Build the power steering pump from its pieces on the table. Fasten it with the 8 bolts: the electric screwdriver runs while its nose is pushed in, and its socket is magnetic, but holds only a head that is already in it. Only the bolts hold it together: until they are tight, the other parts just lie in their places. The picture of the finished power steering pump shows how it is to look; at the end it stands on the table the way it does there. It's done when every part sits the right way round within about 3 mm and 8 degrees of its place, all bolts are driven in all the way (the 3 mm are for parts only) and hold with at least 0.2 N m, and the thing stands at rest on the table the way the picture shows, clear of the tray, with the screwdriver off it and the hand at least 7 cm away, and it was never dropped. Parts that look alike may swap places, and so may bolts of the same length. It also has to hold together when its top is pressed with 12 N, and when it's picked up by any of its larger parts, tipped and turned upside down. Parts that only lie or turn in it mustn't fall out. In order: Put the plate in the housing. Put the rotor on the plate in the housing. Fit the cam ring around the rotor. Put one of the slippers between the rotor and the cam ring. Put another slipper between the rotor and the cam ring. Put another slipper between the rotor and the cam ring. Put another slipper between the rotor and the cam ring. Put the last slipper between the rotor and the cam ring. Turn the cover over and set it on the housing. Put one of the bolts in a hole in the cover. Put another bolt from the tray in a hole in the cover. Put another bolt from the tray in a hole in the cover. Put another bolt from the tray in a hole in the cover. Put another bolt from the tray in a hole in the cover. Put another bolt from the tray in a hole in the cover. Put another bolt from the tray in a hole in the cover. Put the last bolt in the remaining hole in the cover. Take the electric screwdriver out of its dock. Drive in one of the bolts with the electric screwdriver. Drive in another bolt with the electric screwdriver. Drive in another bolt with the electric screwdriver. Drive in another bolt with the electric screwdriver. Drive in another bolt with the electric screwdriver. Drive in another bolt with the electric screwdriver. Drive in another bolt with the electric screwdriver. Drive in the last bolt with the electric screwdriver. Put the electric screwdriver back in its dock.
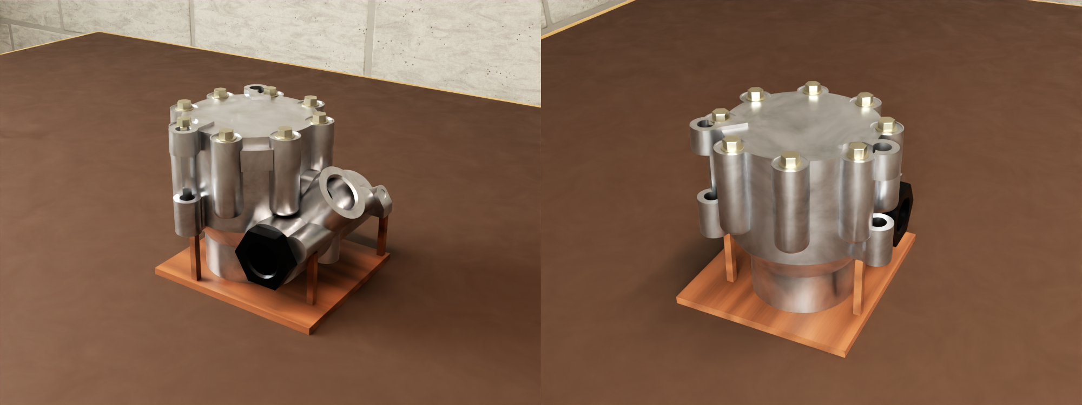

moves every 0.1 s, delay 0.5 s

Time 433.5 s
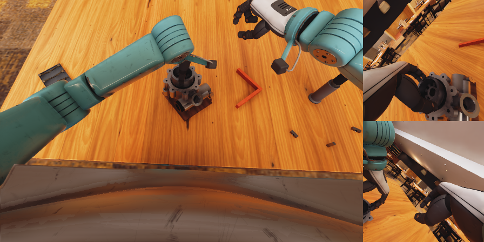C567 R538578350470582549456443569009t515530624i515563625m506544574e618569265 L501613343498600494491494401068t515494624i524412625m506411625e434583295 E503566

L500501499503500499500
L500501499502500499500
L500501500
L500500500501500500500
hold
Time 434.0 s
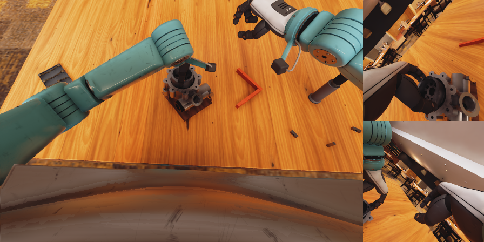C567 R538578350470582549456443569009t515530624i515563625m506544574e618569265 L501614342498600497491497400068t515494624i524412625m506411625e433584294 E503566

hold
hold
hold
hold
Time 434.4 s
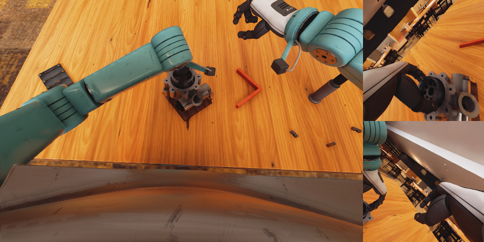C567 R538578350470582549456443569009t515530624i515563625m506544574e618569265 L501614342499600500491499400068t515494624i524412625m506411625e433585293 E503566

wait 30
L500500500
L500502500
L500504500
L500506499500500501500t502475494i500515498m500516497
L500506499t501484496i500513498m500515498
L501505500
Lt499503502i500500501m500500501
L500501500t498523506i501486502m500486503
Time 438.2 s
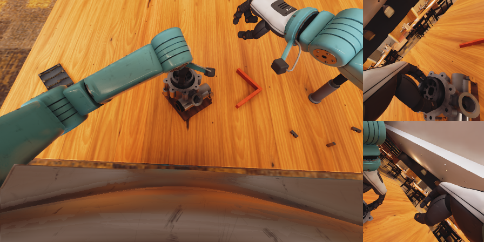C567 R538578350470582549456443569009t515530624i515563625m506544574e618569265 L501615342499600500491500400047t516481624i523420625m506419625e432585293 E503566

Lt498535506i501479502m500479503
Lt499529504i501483501m500482502
hold
Lt500507500
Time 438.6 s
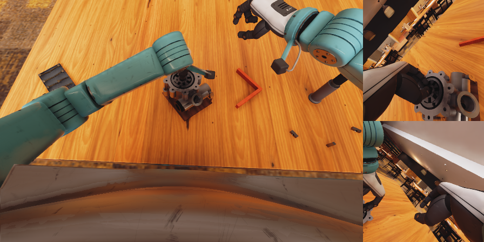C567 R538578350470582549456443569009t515530624i515563625m506544574e618569265 L501617342498600500491500400004t517456618i523436623m506437622e433586293 E503566

Li500499500
Li500499500
hold
Lt500503500i500497500m500497500
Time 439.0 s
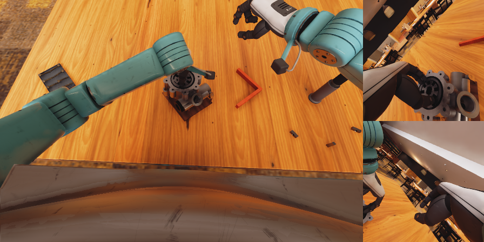C567 R538578350470582549456443569009t515530624i515563625m506544574e618569265 L501617342498600500491500400052t515485625i524418625m506419625e433586293 E503566

Lt500508500i500491500m500492500
Lt500509500m500492500
Lm500494500
hold
hold
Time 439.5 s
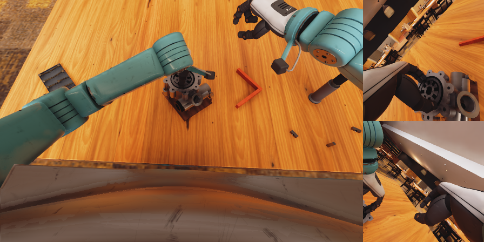C567 R538578350470582549456443569009t515530624i515563625m506544574e618569265 L501617342498600500491500400062t515492625i524415625m506415625e433586293 E503566

hold
hold
hold
hold
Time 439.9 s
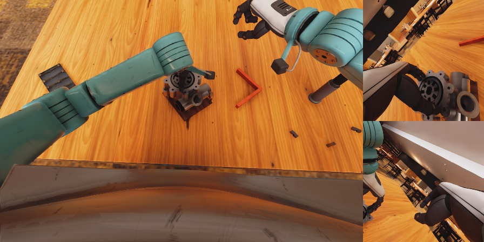C567 R538578350470582549456443569009t515530624i515563625m506544574e618569265 L501617342498600500491500400080t515501625i524406626m506406625e433586293 E503566

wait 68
Rt500498501i500503501
Rt500488502i499515502
Rt499473502i499528502
Rt500465499i500532499
Rt500470497i501527496
Rt501482496
hold
Rt500497499
hold
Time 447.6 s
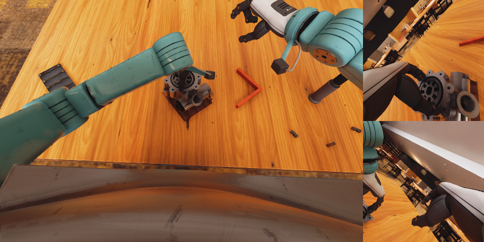C567 R538578350470582549456443569037t515512627i514585628m506544574e618569265 L501617342498600500491500400080t515501625i524406626m506406625e433586293 E503566

hold
hold
hold
hold
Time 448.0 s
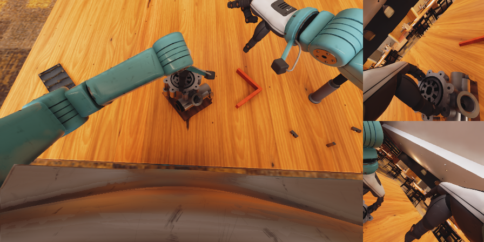C567 R538578350470582549456443569071t516489623i515605624m506544574e618569265 L501617342498600500491500400080t515501625i524406626m506406625e433586293 E503566

hold
Rt500508501i500497501
R504502498500499499500t500513501i500492501 L500497500
R509505495499497498500t500515500i500489502 L500494500
R515509491499494497500t500512494i500488499 L498489501500499500500
R521512487499491495500t500512488i500488493 L493485502
R528516482498489493500t501511484i500489488 L486481505
R533517479498487493500t501510488i501489484 L480479508500499500500
R534516479498487493500t501512493i501490489 L475482510
R534514481499488493500t501510497i501490494 L473485510500499499500
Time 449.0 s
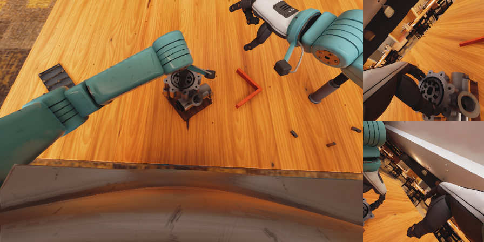C566 R541577348470583548454444568055t515500624i515597625m506544574e622566264 L503614341498600500492500400080t515501625i524406626m506406625e435583291 E503566

R534514480499488493500t501511499i501491499 L470488511500499499500e476491501
R535515478499487492500 L467490513500498500500
R536515476499486492500i500495500 L467491514500498500500
R538516475500485492500t499495500i500498499 L470493512
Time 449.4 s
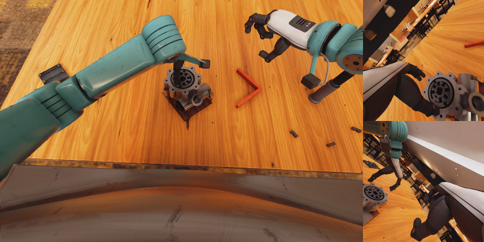C567 R550585342470586542439450561032t517515609i516581614m506544574e629555255 L496608344498600500492500400080t515501625i524406626m506406625e429583295 E503566

R539516475501484491500t499499498i501493497m500500498 L476495509
R540515475502484491500t500506497i502488495m500500497 L484497506500499500500
R539516474502484491500t501512495i503485494m500500497 L491498504
R539517474502485492500t501510497i501491497m500500497 L496499502
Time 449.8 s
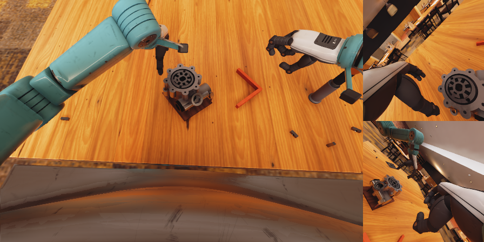C567 R565592333473590536425457550014t517527607i517569608m506544574e634545246 L484603349499600500494500400080t515501625i524406626m506406625e420580295 E503566

R539519474502485492500t500497502i498508504m500500502
R539520474503485491500t500493504m500500502 L500500500
R538522475504485491500
R537524476504485492500m500500502
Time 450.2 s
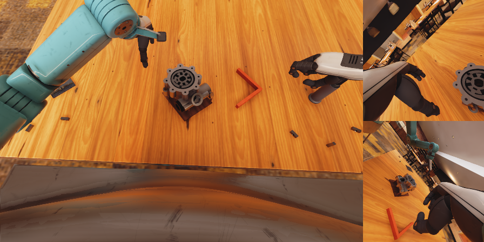C567 R582598322477592532411467532010t517528605i518562606m506544573e635540238 L473601353500600500495500400080t515501625i524406626m506406625e413578294 E503566

R536526477504485492500
R535529477504485492500
R533532479505485492500
R530534480505485493500
